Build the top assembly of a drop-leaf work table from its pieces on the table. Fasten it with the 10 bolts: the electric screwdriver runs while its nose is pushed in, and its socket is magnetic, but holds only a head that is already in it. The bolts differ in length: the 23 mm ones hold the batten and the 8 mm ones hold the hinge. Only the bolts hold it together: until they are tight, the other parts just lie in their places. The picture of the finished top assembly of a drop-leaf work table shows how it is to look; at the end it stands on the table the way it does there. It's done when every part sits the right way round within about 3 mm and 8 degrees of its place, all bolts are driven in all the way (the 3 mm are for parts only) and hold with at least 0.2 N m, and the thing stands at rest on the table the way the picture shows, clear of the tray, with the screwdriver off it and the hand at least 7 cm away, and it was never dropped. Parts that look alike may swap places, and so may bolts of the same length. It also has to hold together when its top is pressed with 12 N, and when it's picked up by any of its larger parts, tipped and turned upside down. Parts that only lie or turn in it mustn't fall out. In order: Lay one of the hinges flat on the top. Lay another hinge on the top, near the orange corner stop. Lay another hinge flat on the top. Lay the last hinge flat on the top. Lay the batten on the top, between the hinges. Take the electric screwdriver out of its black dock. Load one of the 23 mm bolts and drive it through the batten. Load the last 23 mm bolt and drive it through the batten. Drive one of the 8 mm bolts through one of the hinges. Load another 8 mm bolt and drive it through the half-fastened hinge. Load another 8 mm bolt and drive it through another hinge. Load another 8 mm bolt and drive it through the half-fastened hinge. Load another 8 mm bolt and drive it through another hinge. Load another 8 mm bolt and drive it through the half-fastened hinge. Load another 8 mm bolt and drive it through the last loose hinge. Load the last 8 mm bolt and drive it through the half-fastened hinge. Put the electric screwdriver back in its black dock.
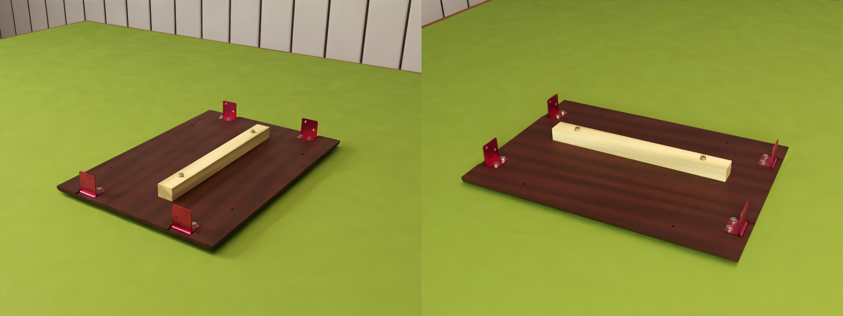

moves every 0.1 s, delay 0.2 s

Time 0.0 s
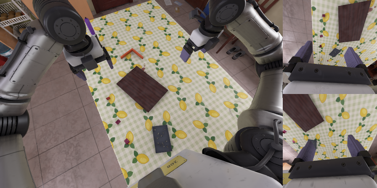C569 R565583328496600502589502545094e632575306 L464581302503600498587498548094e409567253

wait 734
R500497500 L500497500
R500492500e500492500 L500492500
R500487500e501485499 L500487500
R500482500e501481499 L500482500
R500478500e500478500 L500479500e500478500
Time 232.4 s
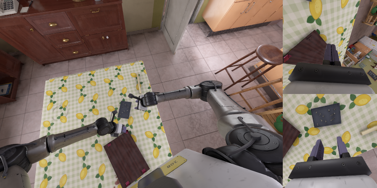C568 R494681301453588505519504598040e591627302 L471686253552584487584447489000e386600226

R504512534496525492505 L496512492504523514500e513508512
R504513534495525492500 L496513491505523514500e513511509
R503512535495525492500 L496512494507523513500e513513507
R502511534494525493500 L495513497509524512500e512514505
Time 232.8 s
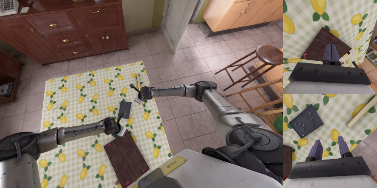C568 R496687316469594516555504584047e585629303 L468692249526594477584467457000e392600235

R502511533493524494503 L496514499509523511500e512517502
R502511533493524495500 L498515500508519509500
R501512532492524495500 L499514502506514507500e510514501
R501514530492524496500 L499511502504509505500
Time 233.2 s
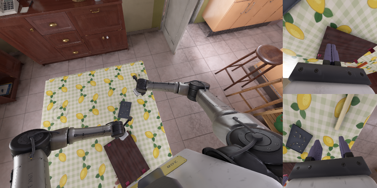C568 R497692330485598515582504557050e576630304 L465698247501599485567488427000e398607237

R501516525493521497503 L499507500502505502500
R502519518495516498500 L500503500501502501500
R502519512497511499500
R501516505499506499500
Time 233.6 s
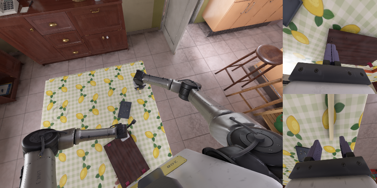C568 R498698342495600506597503524053e564631305 L465703248491599492555498417000e401611238

R500511502500502500500
R500506500
hold
R500500500
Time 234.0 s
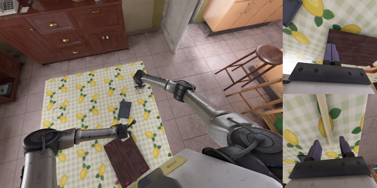C568 R498705345497600503599503513053e558632303 L465703248491599492555498416000e401611238

hold
hold
hold
hold
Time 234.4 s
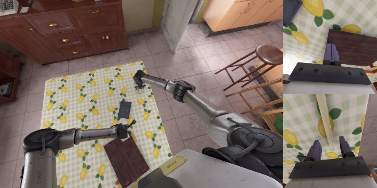C568 R498705345497600503599503513053e558632303 L465703248491599492555498417000e401611238

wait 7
L500501500
L500504500e499506493
L500510499e499513487
L500516499501500499500
L500518499
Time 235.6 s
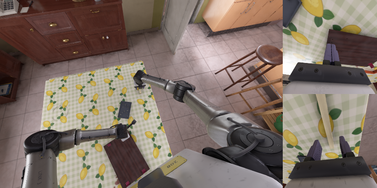C568 R498705345497600503599503513053e558632303 L465704248491599492555498417000e401612237

L499516500
L499512501
L500507501
L500503500
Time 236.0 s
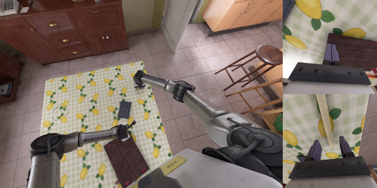C568 R498705345497600503599503513053e558632303 L464712248492599493555499417000e402618233

L500502500
hold
L500501501
L500501501
